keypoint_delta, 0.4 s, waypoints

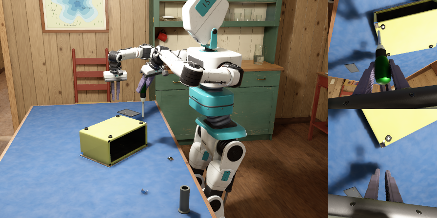R -282 591 1906, -5 99 16, -95 0 -32, 15. L -114 491 1743, -42 84 35, -64 0 -77, 38. Base. Camera 829, 0 33 95, 100 -1 0

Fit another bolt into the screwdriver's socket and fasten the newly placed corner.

R500500500 L500512498524499529476499472 B500500500
